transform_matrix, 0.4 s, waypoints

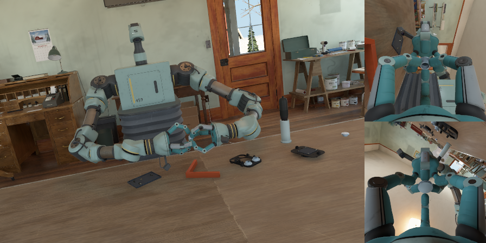R 499 143 899, 0 100 0, -100 0 0, 43, tips 0 -30 133, 25 15 132, -25 14 132. L 499 136 899, 0 -100 0, 50 0 87, 17, tips 0 17 132, 15 -8 132, -14 -8 131. Base. Camera 1582 12 1247, -97 9 -24, 13 98 -15
right matrix: -0.002 -1.000 -0.001 0.499 -0.002 -0.001 1.000 0.143 -1.000 0.002 -0.002 0.899; gripper: 0.043; thumb: 0.000 -0.030 0.133; index: 0.025 0.015 0.132; middle: -0.025 0.014 0.132
left matrix: 0.866 0.500 0.000 0.499 0.001 -0.003 -1.000 0.136 -0.500 0.866 -0.003 0.899; gripper: 0.017; thumb: 0.000 0.017 0.132; index: 0.015 -0.008 0.132; middle: -0.014 -0.008 0.131
base: 0.000 0.000 0.000

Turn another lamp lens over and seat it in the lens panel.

right matrix: -0.002 -1.000 0.000 0.499 -0.002 0.000 1.000 0.134 -1.000 0.002 -0.002 0.898; gripper: 0.045; thumb: 0.000 -0.030 0.132; index: 0.026 0.015 0.132; middle: -0.026 0.015 0.132
left matrix: 0.859 0.511 0.000 0.499 0.013 -0.023 -1.000 0.148 -0.511 0.859 -0.027 0.899; gripper: 0.016; thumb: 0.000 0.016 0.132; index: 0.014 -0.007 0.132; middle: -0.014 -0.008 0.132
